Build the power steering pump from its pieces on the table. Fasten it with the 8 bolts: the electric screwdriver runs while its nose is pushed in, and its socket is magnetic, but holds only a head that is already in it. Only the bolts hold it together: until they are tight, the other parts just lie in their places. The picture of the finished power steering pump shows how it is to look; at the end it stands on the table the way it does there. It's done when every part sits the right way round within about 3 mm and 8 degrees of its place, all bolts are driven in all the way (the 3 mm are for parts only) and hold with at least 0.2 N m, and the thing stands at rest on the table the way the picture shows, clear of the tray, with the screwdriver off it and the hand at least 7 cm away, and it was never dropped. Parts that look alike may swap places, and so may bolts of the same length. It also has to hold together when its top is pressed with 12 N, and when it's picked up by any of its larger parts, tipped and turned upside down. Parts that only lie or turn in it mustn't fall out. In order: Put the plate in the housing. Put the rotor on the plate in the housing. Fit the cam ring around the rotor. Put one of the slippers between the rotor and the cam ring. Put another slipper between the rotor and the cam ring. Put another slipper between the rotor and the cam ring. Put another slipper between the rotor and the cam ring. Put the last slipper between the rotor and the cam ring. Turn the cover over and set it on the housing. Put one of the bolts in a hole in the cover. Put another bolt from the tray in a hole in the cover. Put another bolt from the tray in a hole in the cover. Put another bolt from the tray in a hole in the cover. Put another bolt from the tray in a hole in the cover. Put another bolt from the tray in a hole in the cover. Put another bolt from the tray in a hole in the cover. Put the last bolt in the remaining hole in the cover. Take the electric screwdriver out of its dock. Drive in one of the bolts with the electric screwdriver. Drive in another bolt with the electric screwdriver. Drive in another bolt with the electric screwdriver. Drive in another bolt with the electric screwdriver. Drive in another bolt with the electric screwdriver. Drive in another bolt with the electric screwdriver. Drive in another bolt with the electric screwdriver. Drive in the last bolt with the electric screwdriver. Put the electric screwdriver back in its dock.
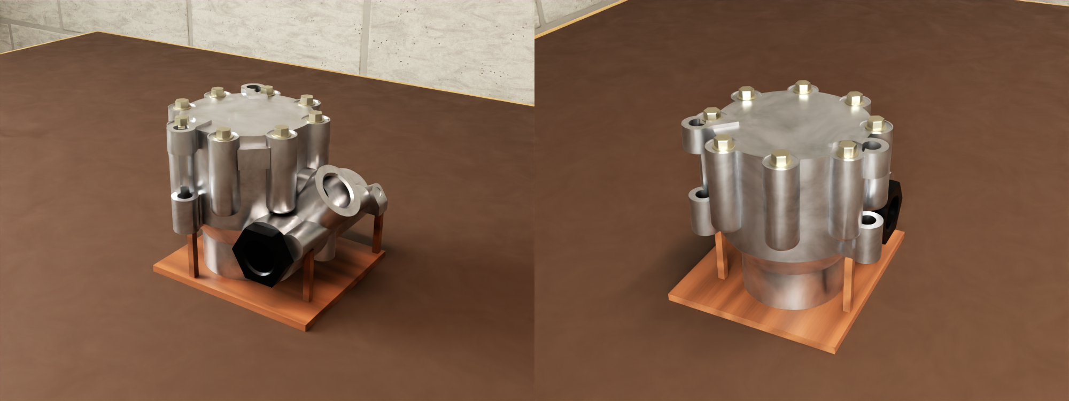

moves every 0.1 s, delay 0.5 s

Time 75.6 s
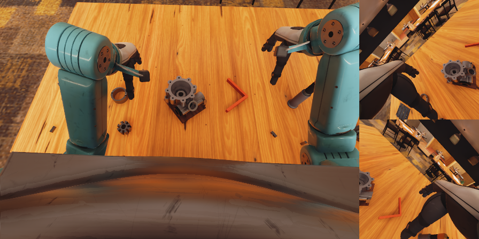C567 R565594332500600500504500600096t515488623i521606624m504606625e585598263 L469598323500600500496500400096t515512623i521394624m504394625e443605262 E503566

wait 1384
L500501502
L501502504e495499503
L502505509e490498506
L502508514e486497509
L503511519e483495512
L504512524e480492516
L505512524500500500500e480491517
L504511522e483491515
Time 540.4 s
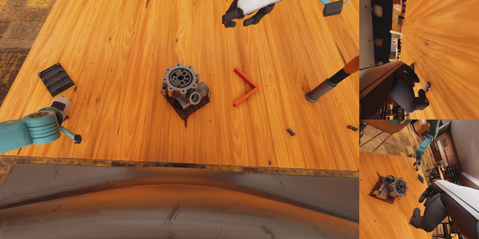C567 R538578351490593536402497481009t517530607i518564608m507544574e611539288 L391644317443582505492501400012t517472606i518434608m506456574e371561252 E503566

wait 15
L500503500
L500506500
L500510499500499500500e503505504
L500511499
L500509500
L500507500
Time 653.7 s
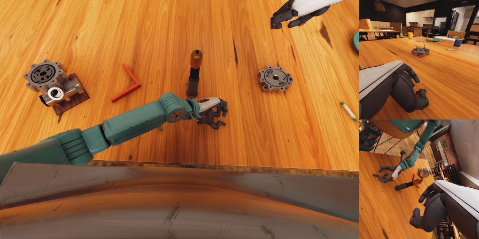C567 R566577349490593536402497481009t517530607i518564608m507544574e622538275 L539642310561571465450499413012t517472606i518434608m507456574e433600273 E503566

hold
hold
hold
hold
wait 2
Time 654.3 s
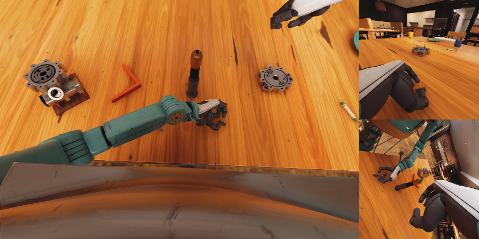C566 R564572350490593536402497482009t517530607i518564608m507544574e619533275 L537638311561571464450500414012t517472606i518434608m507456574e432595273 E503566

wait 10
L500501500
L499503500
L499506500
L500510500
L500511500
L500509500
L500506500
hold
hold
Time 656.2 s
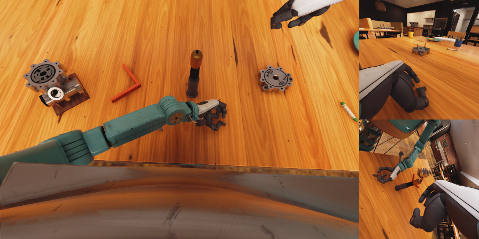C567 R566577349490593536402497481009t517530607i518564608m507544574e622538275 L539645310561571465450500413012t517472606i518434608m507456574e434600272 E503566

hold
hold
Li499500500
hold
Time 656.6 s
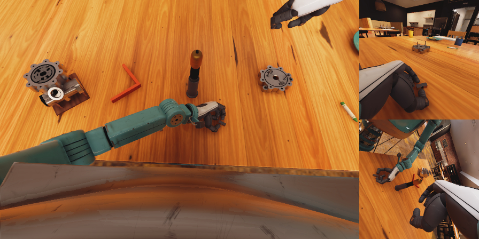C566 R564572350490593536402497482009t517530607i518564608m507544574e619533275 L537643311561571464449500414012t517472606i518434608m507456574e433595274 E503566

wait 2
Lt500496500i500504500
L500501500t500495500i501505500
Li501505500
L500501500i501505500
Lt500498500i500505500
Li500505500
L500501500t500497500i501505500
Lt500498500i500501500
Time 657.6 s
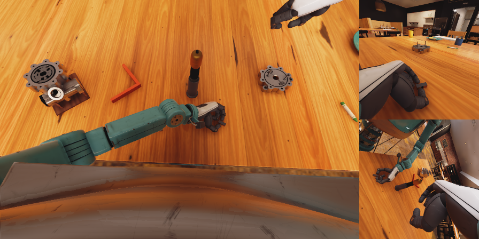C567 R566577349490593536402497481009t517530607i518564608m507544574e622538275 L539649310561571465450500413008t518469606i518437608m507456574e435600272 E503566

Lt500499499i500502499
Lt500497497i501504497m500500497
L500500500t500495497i501506496
L499498500m500500497
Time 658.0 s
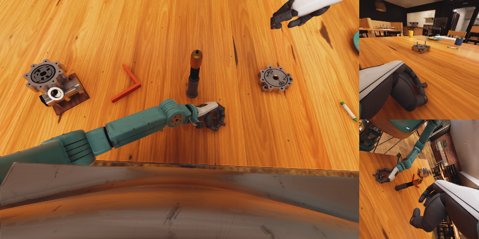C567 R566577349490593536402497481009t517530607i518564608m507544574e622538275 L539649310561571465450500413002t518466607i518442608m507456574e435600272 E503566

L500494500t501494498i501507497m500500497
L500491500m500500497
L500489500m500500497
L500491500m500500497
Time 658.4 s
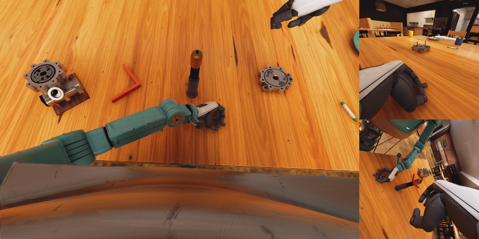C567 R566577349490593536402497481009t517530607i518564608m507544574e622538275 L539649310561571465450500413001t518466606i519444608m507456574e435600272 E503566

L500493500m500500497
Lm500500497
Lm500500497
hold
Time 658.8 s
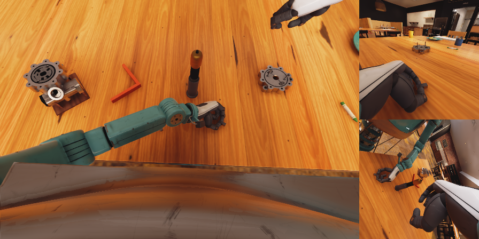C567 R566577349490593536402497481009t517530607i518564608m507544574e622538275 L539647310561571465450500413000t518465606i519444608m507456569e434600272 E503566

Lm500499498
hold
hold
hold
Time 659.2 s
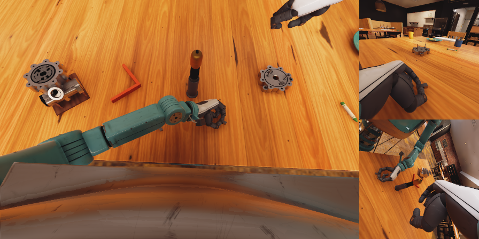C567 R566577349490593536402497481009t517530607i518564608m507544574e622538275 L539644310561571465450500413000t518465606i519444608m507456566e434600272 E503566

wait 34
L498499500501500501500t501495498i501506496
L494497501
L486493503502499502500t501496499i501505497
L479490506504499503500
L471486508505499505500
L463483510506498506500t500496498
L458482510506498507500
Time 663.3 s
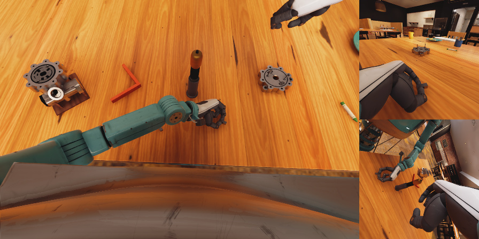C566 R564572350490593536402497482009t517530607i518564608m507544574e619533275 L536638311561571465450500414001t518466606i519445608m507455563e431595273 E503566

L455482511507498507500
L454481511507499507500
L453482512507499508500
L454482512507498508500e464480501
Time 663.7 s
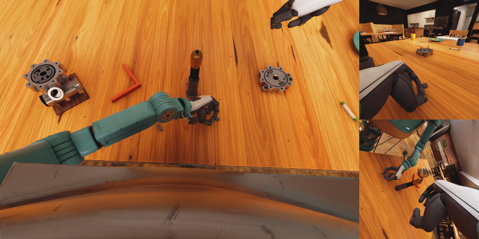C567 R566577349490593536402497481009t517530607i518564608m507544574e622538275 L530640313558575470451502413001t518466607i519445608m507455563e426600271 E503566

L454484511507498507500
L454485511507498507500
L454485511507499508500
L454486511506499508500
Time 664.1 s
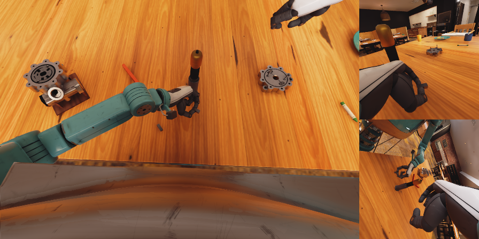C567 R566577349490593536402496481009t517530607i518564608m507544574e622538275 L511633317551584479454506412001t518466606i519445608m507455563e412596269 E503566

L453487512506498508500
L453488513507498507500
L453489513507498507500
L453490512506498508500
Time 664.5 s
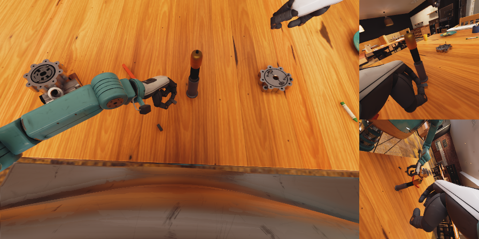C566 R564572349490593536402496482009t517530607i518564608m507544574e619533275 L489620324542590490455511411001t518466606i519445608m507455563e395582270 E503566

L453490512506498508500
L453490513507498508500
L452491513507498508500
L452492512506498508500
